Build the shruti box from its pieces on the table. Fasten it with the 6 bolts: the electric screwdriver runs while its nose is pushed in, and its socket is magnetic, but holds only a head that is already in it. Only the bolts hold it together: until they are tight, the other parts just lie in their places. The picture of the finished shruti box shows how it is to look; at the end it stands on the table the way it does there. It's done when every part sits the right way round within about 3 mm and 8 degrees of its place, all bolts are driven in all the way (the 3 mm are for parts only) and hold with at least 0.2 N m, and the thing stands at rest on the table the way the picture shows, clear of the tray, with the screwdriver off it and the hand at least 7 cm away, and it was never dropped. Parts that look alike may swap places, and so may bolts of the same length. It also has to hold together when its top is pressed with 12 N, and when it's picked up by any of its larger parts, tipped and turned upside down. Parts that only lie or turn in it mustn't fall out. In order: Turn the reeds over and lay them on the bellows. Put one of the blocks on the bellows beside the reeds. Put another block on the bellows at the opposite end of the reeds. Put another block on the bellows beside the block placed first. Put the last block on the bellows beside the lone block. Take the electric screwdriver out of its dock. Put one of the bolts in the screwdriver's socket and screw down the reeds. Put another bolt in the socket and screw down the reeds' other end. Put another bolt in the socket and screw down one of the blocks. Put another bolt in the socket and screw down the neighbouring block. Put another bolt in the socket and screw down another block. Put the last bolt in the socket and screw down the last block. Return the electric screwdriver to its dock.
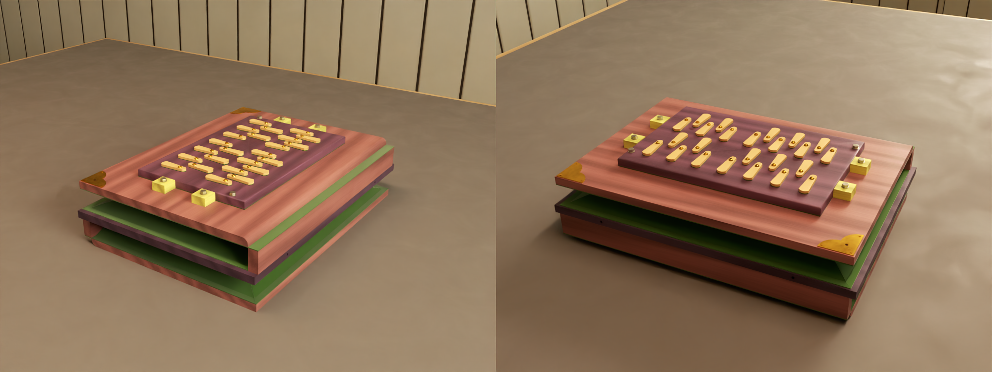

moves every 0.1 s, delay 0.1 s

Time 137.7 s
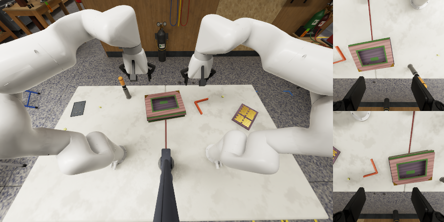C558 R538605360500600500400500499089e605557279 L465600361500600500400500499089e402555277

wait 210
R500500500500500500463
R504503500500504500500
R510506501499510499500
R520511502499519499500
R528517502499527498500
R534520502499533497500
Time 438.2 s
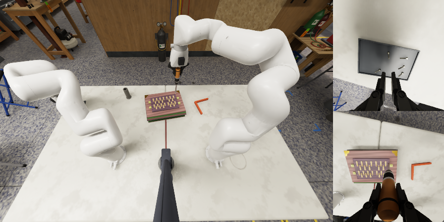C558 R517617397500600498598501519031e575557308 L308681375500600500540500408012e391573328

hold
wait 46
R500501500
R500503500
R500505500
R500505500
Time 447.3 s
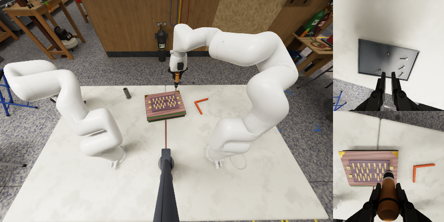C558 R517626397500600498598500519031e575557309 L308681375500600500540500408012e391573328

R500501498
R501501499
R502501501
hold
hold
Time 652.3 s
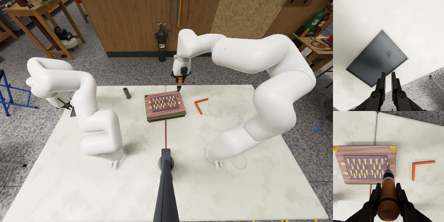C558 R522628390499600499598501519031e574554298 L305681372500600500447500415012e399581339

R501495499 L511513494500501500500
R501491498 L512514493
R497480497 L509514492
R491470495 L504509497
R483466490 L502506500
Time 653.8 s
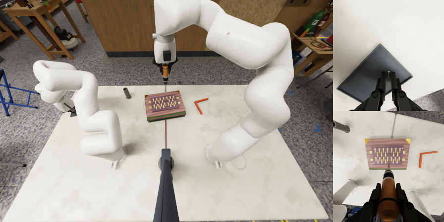C558 R497596375500600498598500519031e569556301 L310690368500600500447500415012e400582340

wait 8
L500501500
L500502500
hold
L500501500500500500494
L500501500500500500494
L500501500500500500494
L500501500500500500489
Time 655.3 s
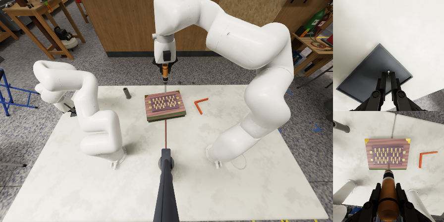C558 R497596375500600499598500519031e569556301 L310690368500600500447500415007e400582340

hold
hold
hold
hold
hold
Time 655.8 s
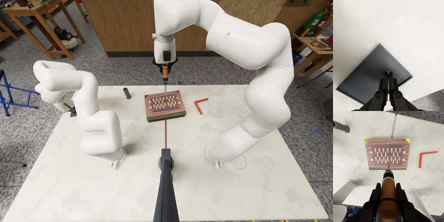C558 R497596375500600499598500519031e569556301 L310690368500600500447500415002e400582340

hold
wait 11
L500495500
L501486500
L502472500500503499500
L507463501500507498500
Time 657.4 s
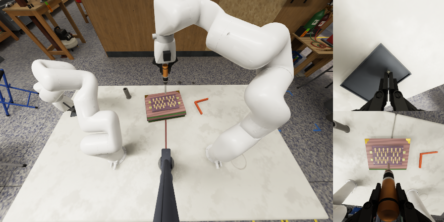C558 R497596375500600498598500519031e569556301 L310686368500600500446500416002e401580340

L517465501499516496500
L529476502499527493500
L535485502500534491500
L535488502501535491500
L536492502501535490500
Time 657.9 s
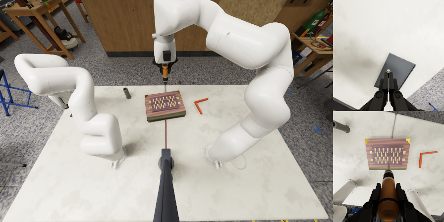C558 R497596375500600499598500519031e569556301 L323672369510599498416508447002e406570330

R500499500 L536491503503535490500
L536491502504534490500
L537491502505534490500
L538492502506534489500
L536491502507534489500
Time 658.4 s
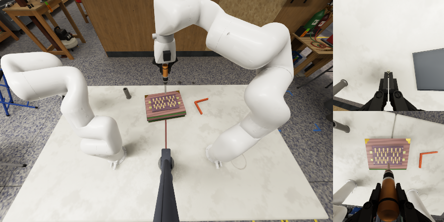C558 R497596375500600498598500519031e569556301 L343668370525597494404526509002e407563320

L536490502509533489500
L537491502509533488500
L535491502510532488500
L536492502512533487500
L535492501513531488500
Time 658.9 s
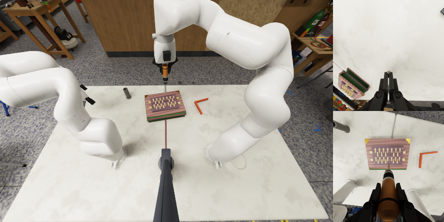C558 R497596375500600499598500519031e569556301 L363663371540591490436535568002e408559312

L536492502513530488500
L537492502514531487500
L537493501515531487500
L535494502517529486500
L535494503517528486500
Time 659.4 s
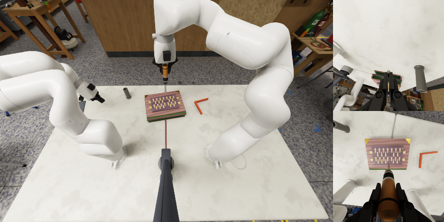C558 R497596375500600499598500519031e569556301 L382658372553583487493520598002e408557307

L535495501518527486500
L536495502520527486500
L534496503520526486500
L535496503520526486500
L535497502521524486500
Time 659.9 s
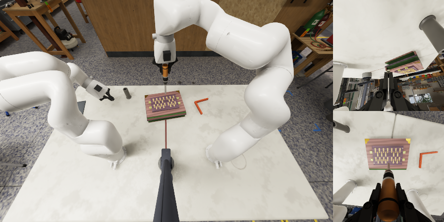C558 R497596375500600499598500519031e569556301 L402656373566573484543480588002e409557306

L536497502523524485500
L535498503523523486500
L535498502524523485500
L536498501525522485500
L534498502525520485500
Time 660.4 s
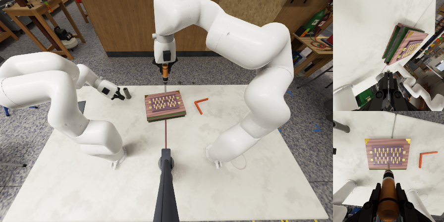C558 R497596375500600499598500519031e569556301 L421655374577561481563435544002e411557307

L536499502526520484500
L536501501526519484500
L535500502527517484500
L535500502527517484500
L536501502528516484500
